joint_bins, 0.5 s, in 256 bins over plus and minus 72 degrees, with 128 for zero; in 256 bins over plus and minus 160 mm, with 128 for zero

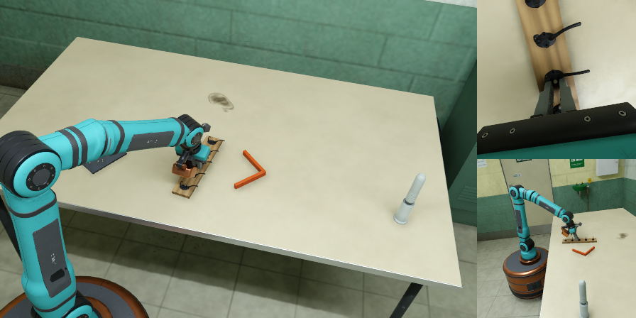R joints 2 1 119 7 44 157, 679 -7 27, 29 7 -96, 28 -96 1, 12. Base. Camera -185 -755 1199, 59 39 -71, 59 -80 5

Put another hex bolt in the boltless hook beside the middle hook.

128 127 128 128 129 128 29 128 128 128
